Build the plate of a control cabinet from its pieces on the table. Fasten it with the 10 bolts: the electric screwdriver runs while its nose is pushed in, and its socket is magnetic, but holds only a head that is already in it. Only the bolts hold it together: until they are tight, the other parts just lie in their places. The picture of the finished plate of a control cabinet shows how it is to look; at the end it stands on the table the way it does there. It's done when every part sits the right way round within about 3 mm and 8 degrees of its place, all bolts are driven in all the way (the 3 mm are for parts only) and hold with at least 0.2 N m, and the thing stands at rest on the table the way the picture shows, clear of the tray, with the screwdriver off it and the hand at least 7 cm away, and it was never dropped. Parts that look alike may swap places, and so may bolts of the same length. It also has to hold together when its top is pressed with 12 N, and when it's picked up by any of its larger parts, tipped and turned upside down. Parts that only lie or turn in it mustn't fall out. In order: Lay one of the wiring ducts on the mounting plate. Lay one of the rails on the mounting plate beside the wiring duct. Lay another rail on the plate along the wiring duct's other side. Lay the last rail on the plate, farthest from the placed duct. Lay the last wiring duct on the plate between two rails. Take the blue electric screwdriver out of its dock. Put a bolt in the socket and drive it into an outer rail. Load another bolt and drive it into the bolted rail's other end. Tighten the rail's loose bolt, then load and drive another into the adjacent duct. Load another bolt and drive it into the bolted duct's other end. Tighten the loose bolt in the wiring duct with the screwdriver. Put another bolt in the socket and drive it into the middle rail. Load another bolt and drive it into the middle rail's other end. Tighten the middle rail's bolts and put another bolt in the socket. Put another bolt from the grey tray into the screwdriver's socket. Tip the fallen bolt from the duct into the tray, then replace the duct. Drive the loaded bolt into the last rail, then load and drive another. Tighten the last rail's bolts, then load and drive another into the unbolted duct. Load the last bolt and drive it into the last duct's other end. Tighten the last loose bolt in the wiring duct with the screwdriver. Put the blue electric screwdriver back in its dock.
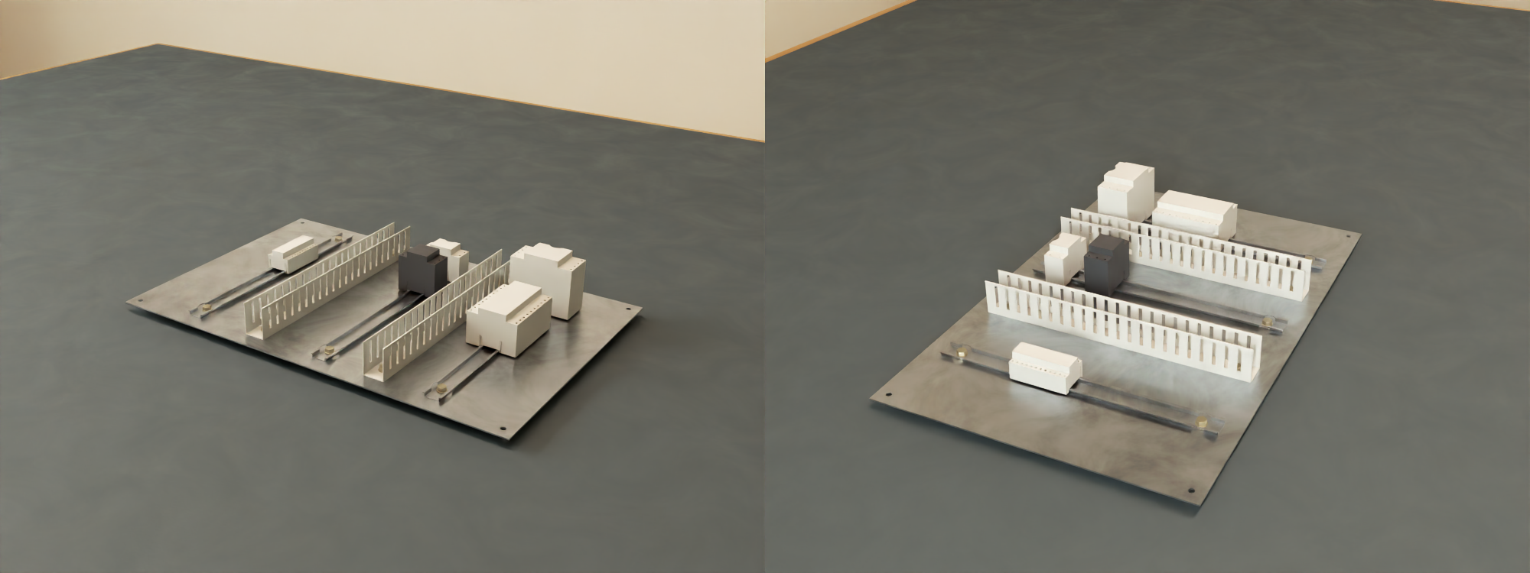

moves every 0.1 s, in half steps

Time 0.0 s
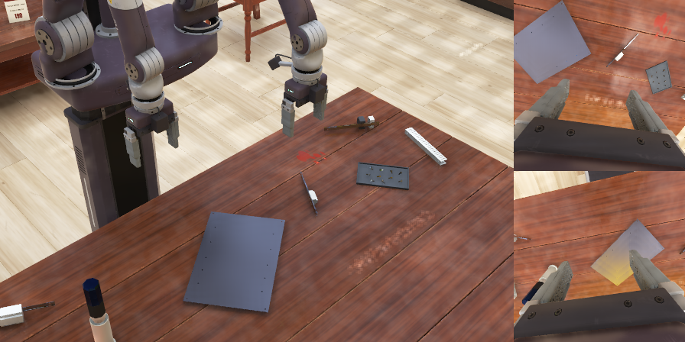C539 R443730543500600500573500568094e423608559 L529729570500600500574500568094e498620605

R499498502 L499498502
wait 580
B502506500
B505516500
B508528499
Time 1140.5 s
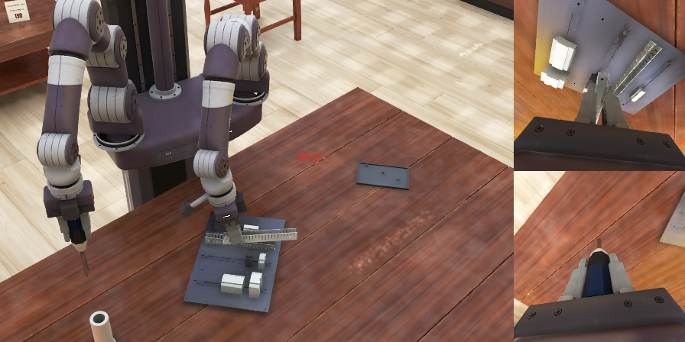C539 R405753501500600500597500523032e410653555 L490783528523597498487505599015e484676576

L429514468505536496500
L432514470504534497500
L445512475503528499500
L463508484501520498500
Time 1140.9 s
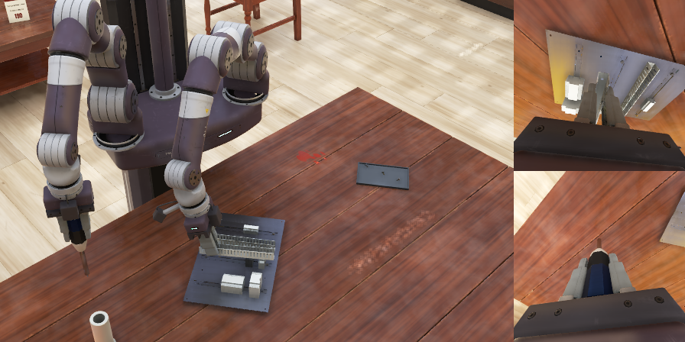C539 R405753501500600500597500523032e411653555 L475786521525597496513501599015e475683572

L480506491500510500500
hold
hold
hold
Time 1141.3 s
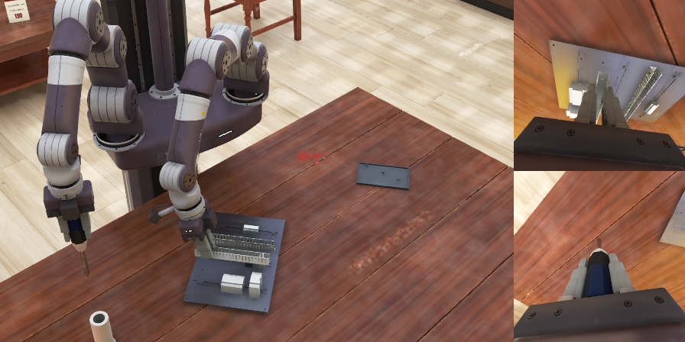C539 R405753501500600500597500523032e411653555 L473787520525597495516501599015e474684572

hold
hold
hold
hold
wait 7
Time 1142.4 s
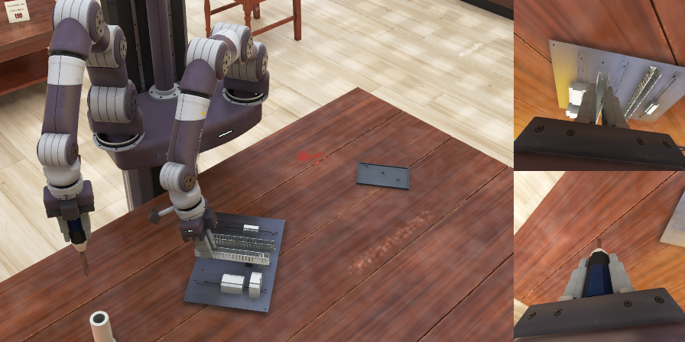C539 R405753501500600500597500523032e410653555 L473787520525597495515501599015e474684572

hold
hold
hold
hold
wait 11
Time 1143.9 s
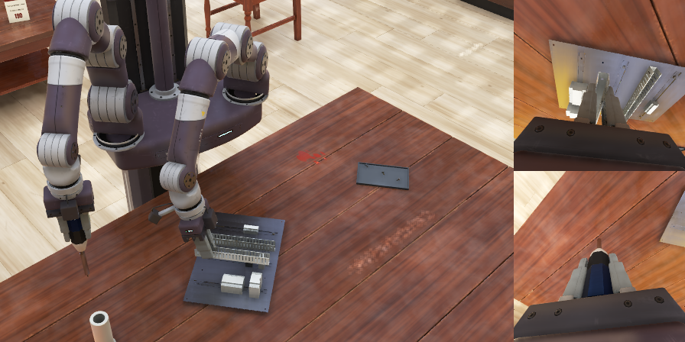C539 R405753501500600500597500523032e410653555 L473787520525597495515501599015e474684572

hold
hold
hold
hold
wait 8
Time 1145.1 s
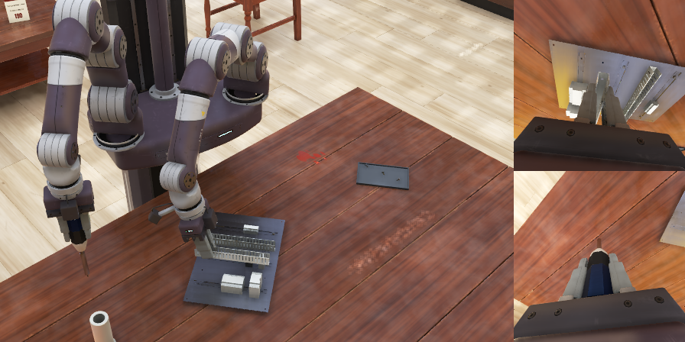C539 R405753501500600500597500523032e410653555 L473787520525597495515501599015e474684572

hold
hold
hold
hold
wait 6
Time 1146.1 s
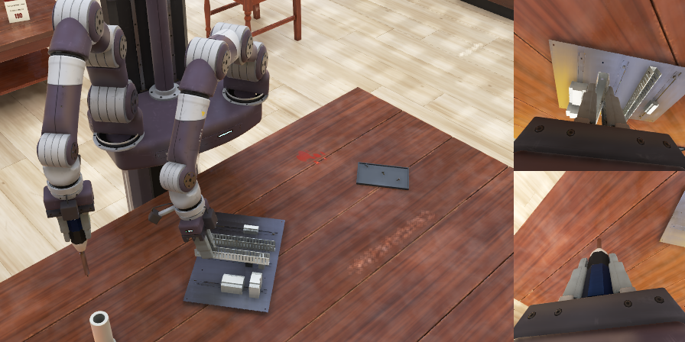C539 R405753501500600500597500523032e410653555 L473787520525597495515501599015e474684572

hold
hold
hold
hold
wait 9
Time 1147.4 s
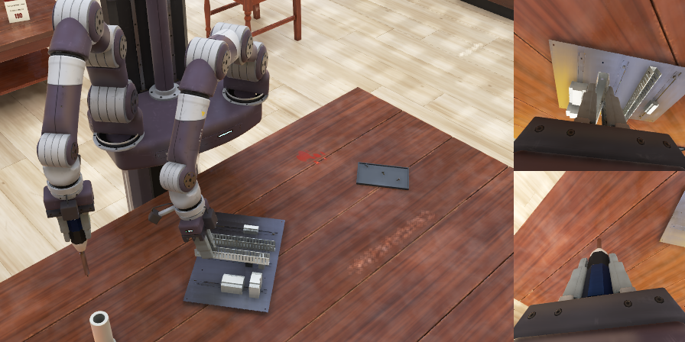C539 R405753501500600500597500523032e410653555 L473787520525597495515501599015e474684572

hold
hold
hold
hold
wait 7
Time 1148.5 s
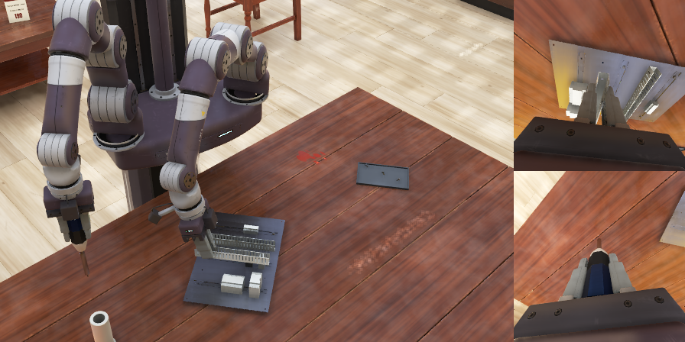C539 R405753501500600500597500523032e410653555 L473787520525597495515501599015e474684572

hold
hold
hold
hold
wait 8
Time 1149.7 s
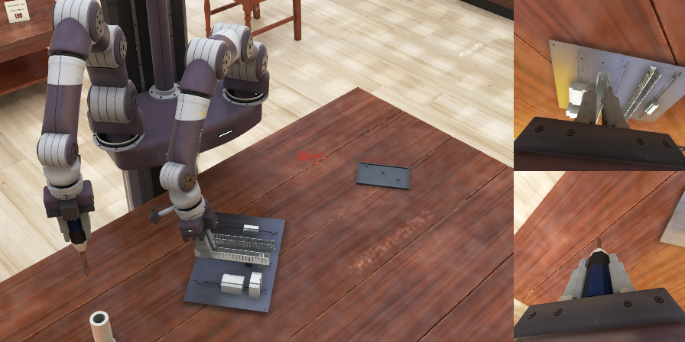C539 R405753501500600500597500523032e410653555 L473787520525597495515501599015e474684572

hold
hold
hold
hold
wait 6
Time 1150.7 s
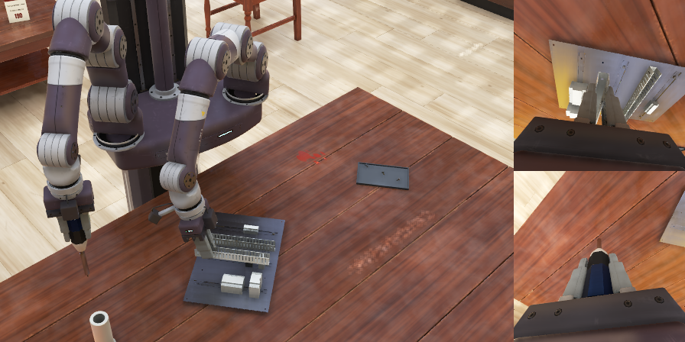C539 R405753501500600500597500523032e410653555 L473787520525597495515501599015e474684572

hold
hold
hold
hold
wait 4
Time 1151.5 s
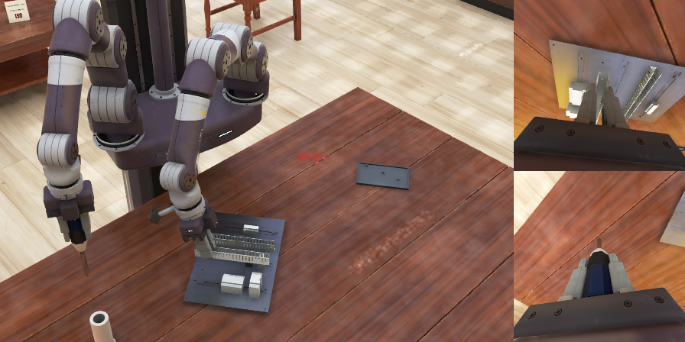C539 R405753501500600500597500523032e410653555 L473787520525597495515501599015e474684572

hold
hold
hold
hold
hold
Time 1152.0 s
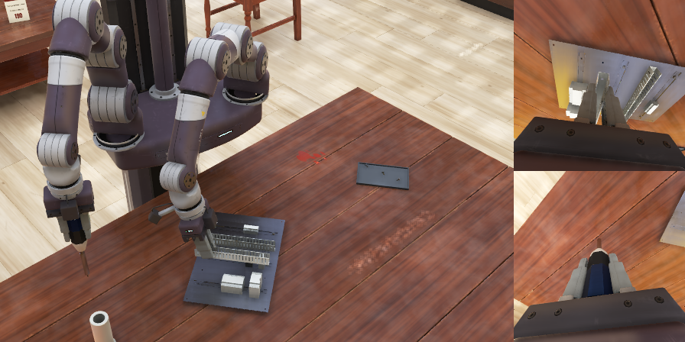C539 R405753501500600500597500523032e410653555 L473787520525597495515501599015e474684572

hold
hold
hold
hold
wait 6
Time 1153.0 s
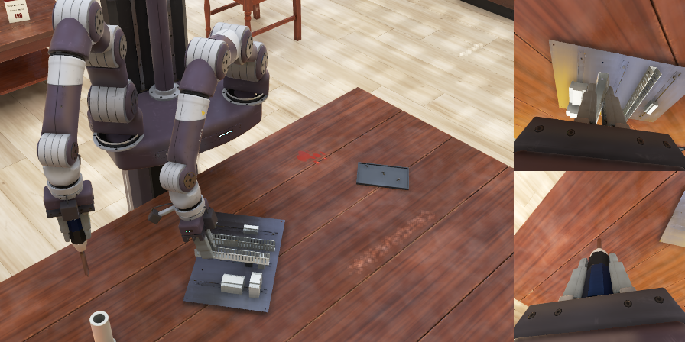C539 R405753501500600500597500523032e410653555 L473787520525597495515501599015e474684572

hold
hold
hold
hold
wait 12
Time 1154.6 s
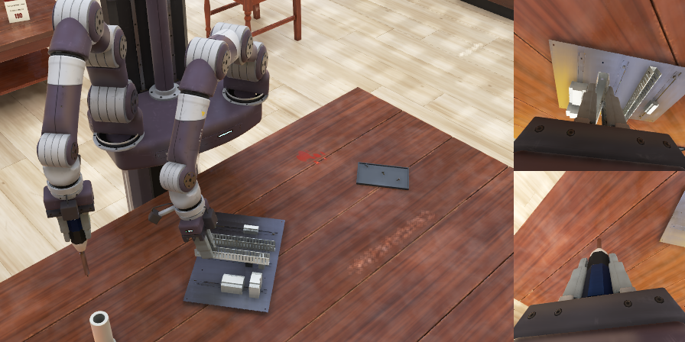C539 R405753501500600500597500523032e410653555 L473787520525597495515501599015e474684572

hold
hold
hold
hold
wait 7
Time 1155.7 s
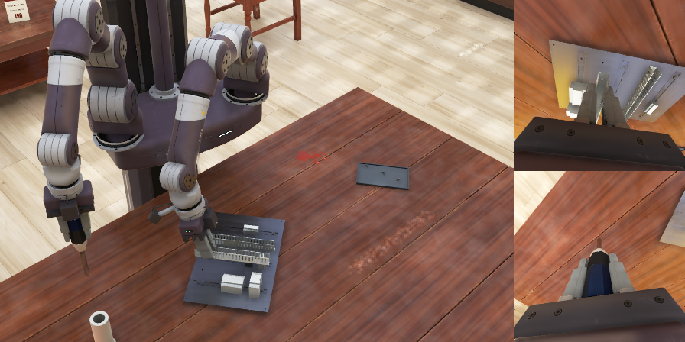C539 R405753501500600500597500523032e410653555 L473787520525597495515501599015e474684572

hold
hold
hold
hold
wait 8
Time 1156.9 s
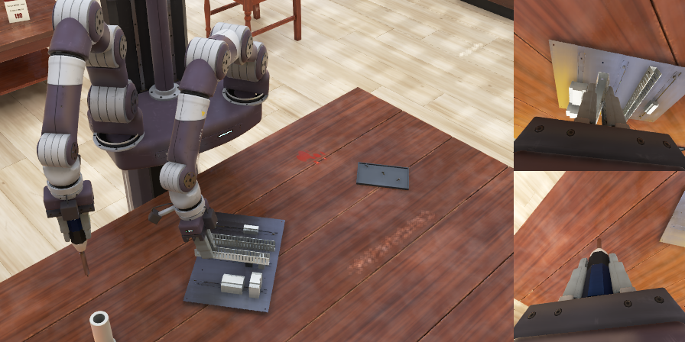C539 R405753501500600500597500523032e410653555 L473787520525597495515501599015e474684572

hold
hold
hold
hold
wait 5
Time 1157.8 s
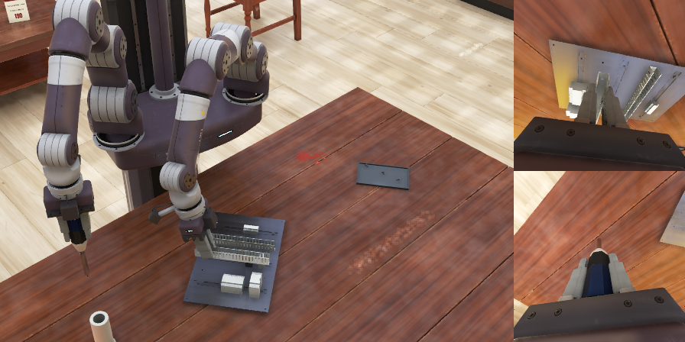C539 R405753501500600500597500523032e410653555 L473787520525597495515501599015e474684572

hold
hold
hold
hold
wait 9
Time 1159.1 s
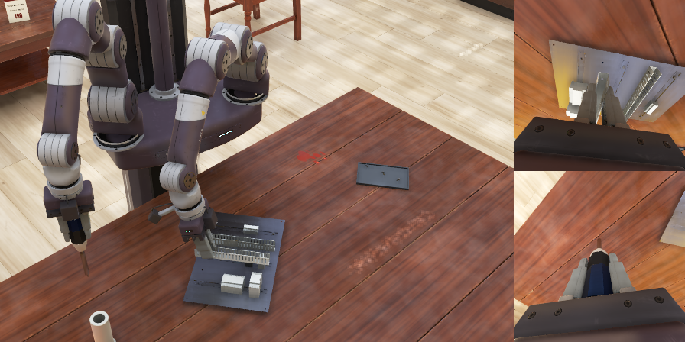C539 R405753501500600500597500523032e410653555 L473787520525597495515501599015e474684572

hold
hold
hold
hold
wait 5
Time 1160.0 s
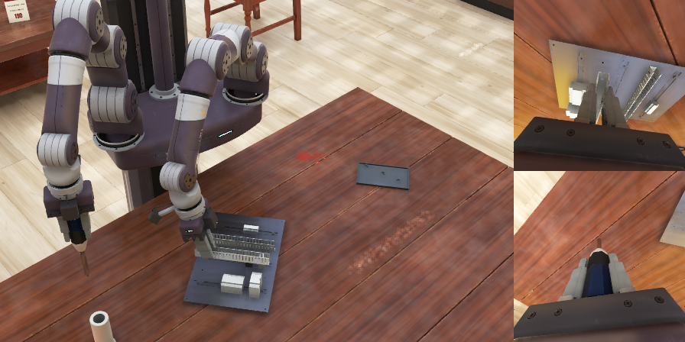C539 R405753501500600500597500523032e410653555 L473787520525597495515501599015e474684572

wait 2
L501500503
L503508504501500498500
L504518502
L504534502
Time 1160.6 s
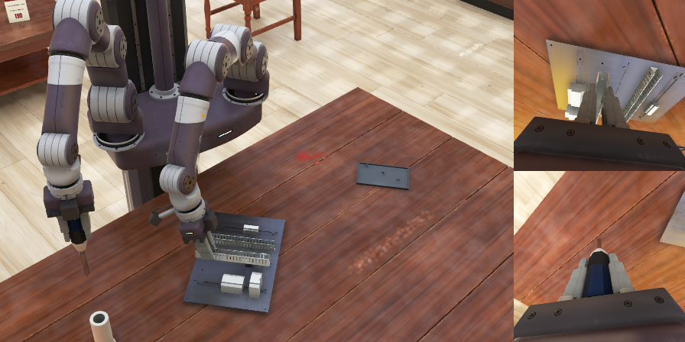C539 R405753501500600500597500523032e410653555 L474789520526596496515500599015e473686571

L504544502
L502546501498502499500
L501538503
L499526502
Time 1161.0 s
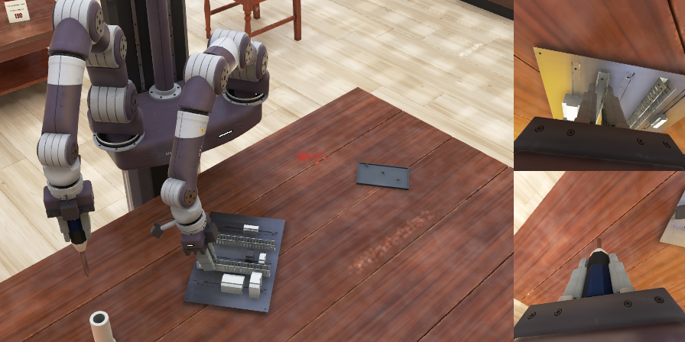C539 R405753500500600500597500523032e411653555 L474798520527596495516500599015e472693568

L499514502
L501508503500500500500
L501504503
hold
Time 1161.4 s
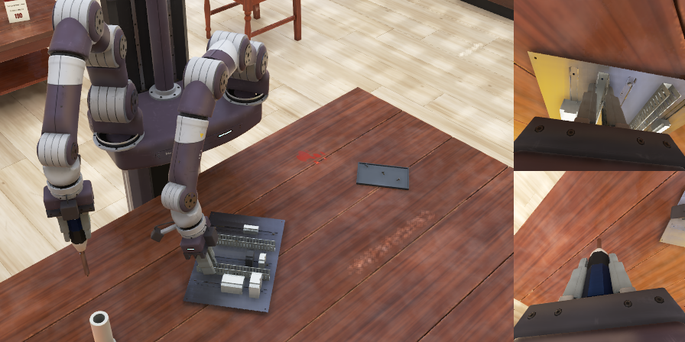C539 R405753501500600500597500523032e410653555 L474801520526596495516500599015e472694567

hold
hold
hold
hold
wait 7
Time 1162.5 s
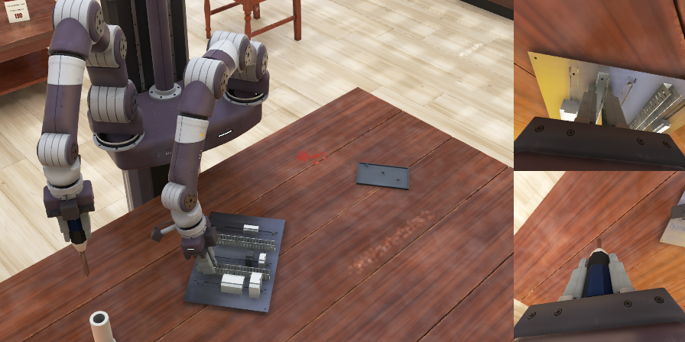C539 R405753501500600500597500523032e410653555 L474801520526596495516500599015e472694567

hold
hold
hold
hold
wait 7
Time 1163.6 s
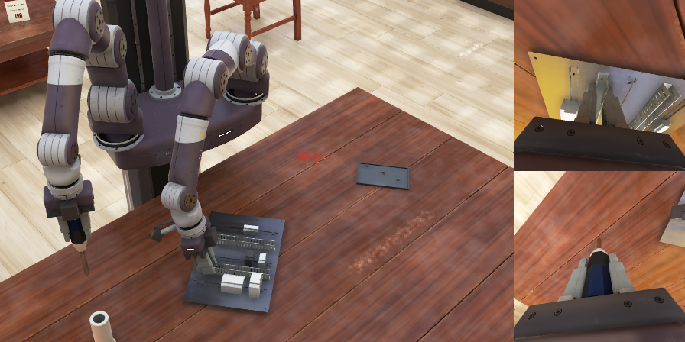C539 R405753501500600500597500523032e410653555 L474801520526596495516500599015e472694567

hold
hold
hold
hold
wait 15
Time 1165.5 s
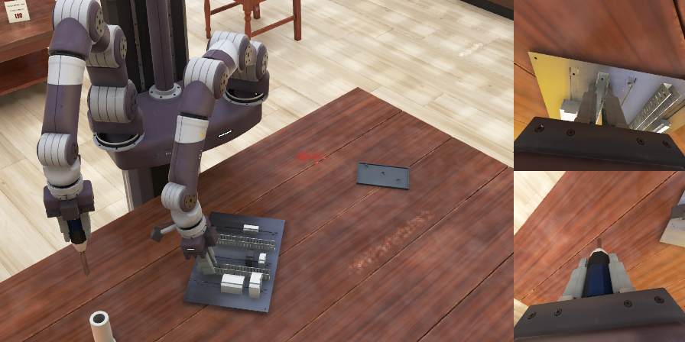C539 R405753501500600500597500523032e410653555 L474801520526596495516500599015e472694567

hold
hold
hold
hold
hold
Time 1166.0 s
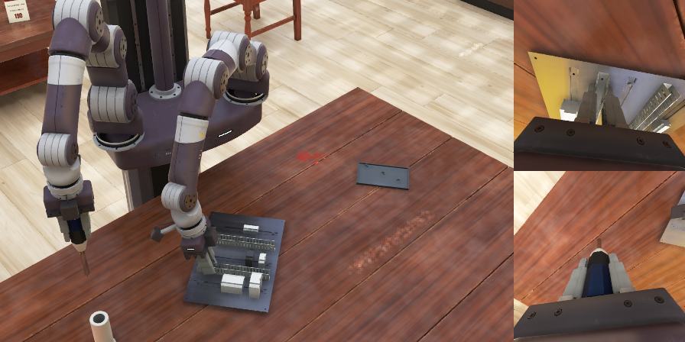C539 R405753501500600500597500523032e410653555 L474801520526596495516500599015e472694567

hold
hold
hold
hold
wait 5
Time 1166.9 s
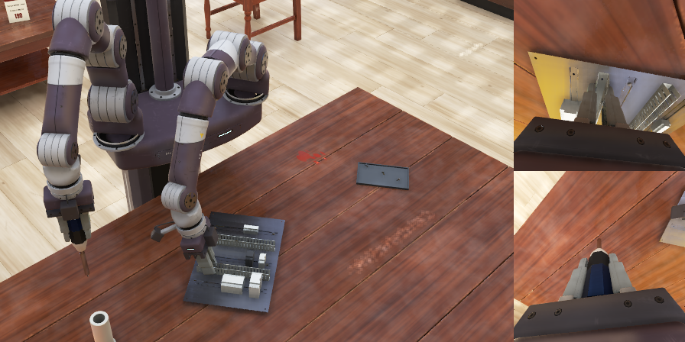C539 R405753501500600500597500523032e410653555 L474801520526596495516500599015e472694567

hold
hold
hold
L501502503500500500514
L501502503500500500508
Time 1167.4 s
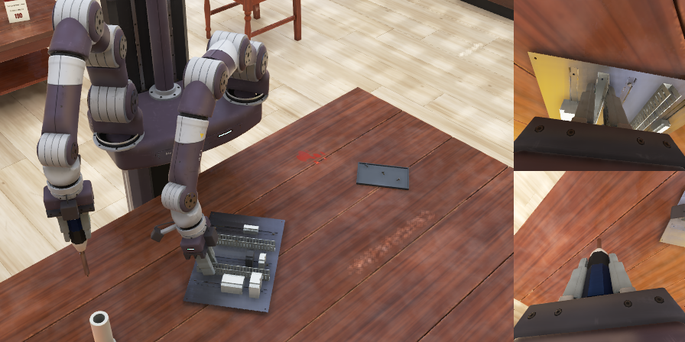C539 R405753501500600500597500523032e410653555 L474801520526596496516500599029e472695567

L501498503
L501496503
L501490503
L501480503
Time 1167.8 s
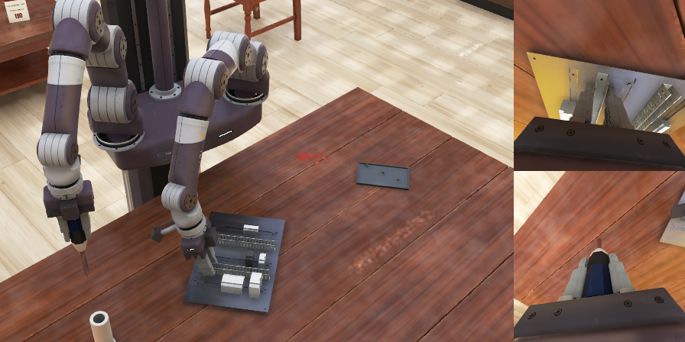C539 R405753501500600500597500523032e410653555 L474801520526596496516500599023e472694567

L499460502
L496438503
L492428502
L493436505
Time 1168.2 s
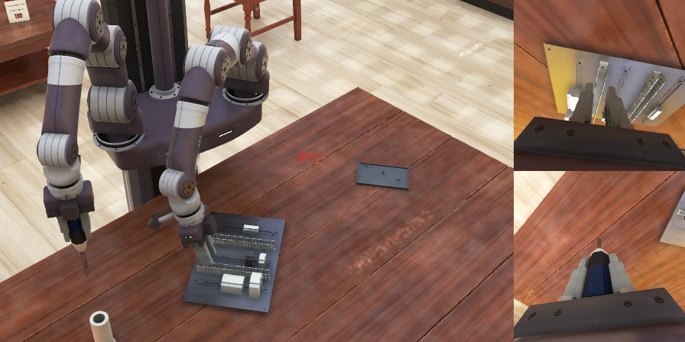C539 R405753501500600500597500523032e410653555 L473789520526596495516501599023e473687571

L495456504
L499478502
L499494502
hold
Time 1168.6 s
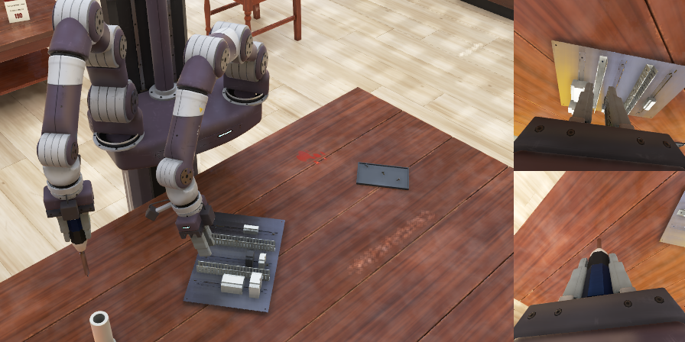C539 R405753501500600500597500523032e410653555 L472784520526596495516500599023e473683572

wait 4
L501498503
hold
hold
hold
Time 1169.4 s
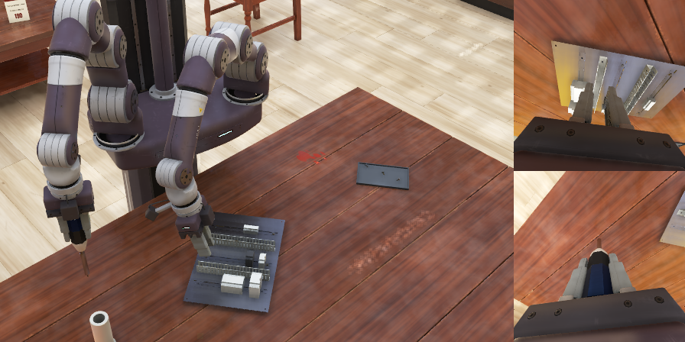C539 R405753501500600500597500523032e410653555 L472784520526596495516500599023e473683572

hold
hold
hold
hold
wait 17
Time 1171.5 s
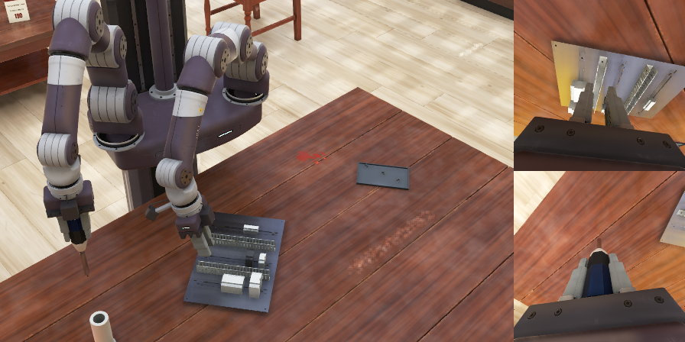C539 R405753501500600500597500523032e410653555 L472784520526596495516500599023e473683572

hold
hold
hold
hold
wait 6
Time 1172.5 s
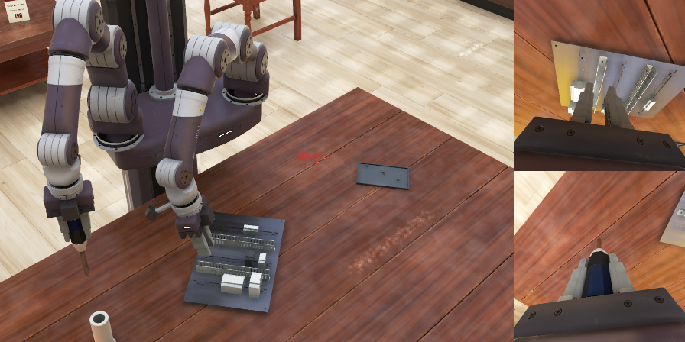C539 R405753501500600500597500523032e410653555 L472784520526596495516500599023e473683572

hold
hold
hold
hold
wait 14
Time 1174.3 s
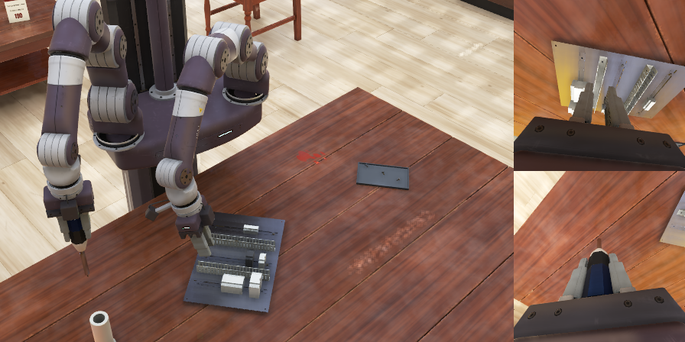C539 R405753501500600500597500523032e410653555 L472784520526596495516500599023e473683572

hold
hold
hold
hold
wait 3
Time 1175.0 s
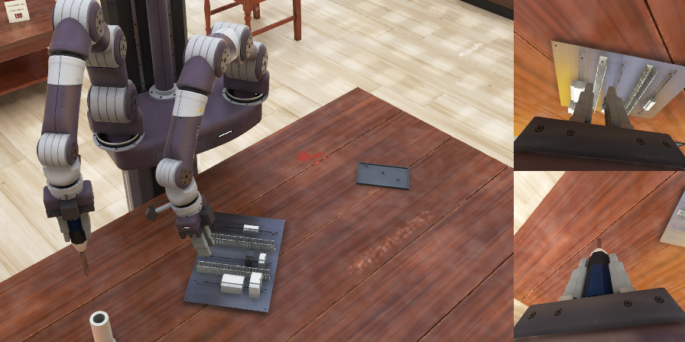C539 R405753501500600500597500523032e410653555 L472784520526596495516500599023e473683572

hold
hold
hold
hold
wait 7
